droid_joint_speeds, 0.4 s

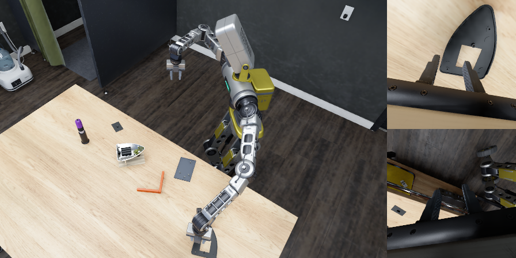R joints 89 75 -83 124 94 -96 146, 349 -300 1011, 1 0 -100, -99 11 0, 41. L joints 55 72 -77 45 97 -68 38, 366 652 815, 0 1 -100, -92 38 1, 44. Torso joints 434. Base. Camera 542 1126 2222, -15 -63 -76, -98 17 5

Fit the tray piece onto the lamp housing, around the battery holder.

[0.00, 0.00, 0.00, 0.00, 0.00, 0.00, 0.00, 0.63, -0.08, -0.10, 0.01, -0.15, 0.04, 0.07, -0.07, 0.60, 0.000, 0.000, 0.000, 0.000]
